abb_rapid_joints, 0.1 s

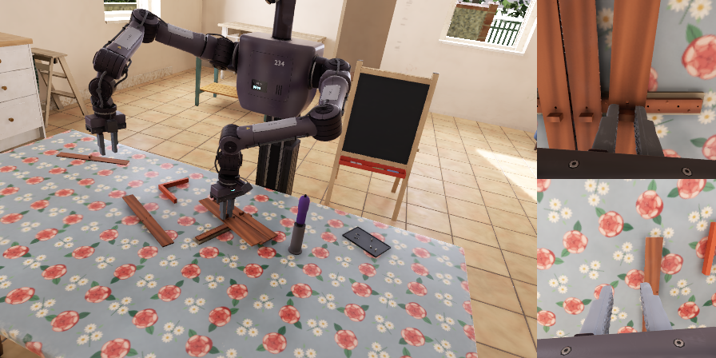R joints 116 48 -133 80 -71 20 51, 545 -382 240, 0 0 -100, -92 38 0, 30. L joints 75 13 -101 82 -73 -13 41, 452 16 74, 0 1 -100, 89 -46 0, 17. Torso joints 780. Base. Camera 1414 464 781, -84 -28 -46, -37 92 12
T_ROB_R: MoveAbsJ [116.3,48.4,-132.6,79.9,-70.7,20.4,51.0], vmax, fine, tool0;
T_ROB_R: g_MoveTo 29.6;
T_ROB_L: MoveAbsJ [75.2,13.4,-101.2,81.8,-73.2,-12.7,40.8], vmax, fine, tool0;
T_ROB_L: g_MoveTo 16.6;
Set_torso [780.3];
Set_base [0.0,0.0,0.0];

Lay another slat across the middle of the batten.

T_ROB_R: MoveAbsJ [116.2,48.2,-132.6,79.8,-70.6,20.4,51.0], vmax, fine, tool0;
T_ROB_L: MoveAbsJ [73.1,11.6,-100.9,81.9,-73.2,-14.5,46.4], vmax, fine, tool0;
T_ROB_L: g_MoveTo 0.0;
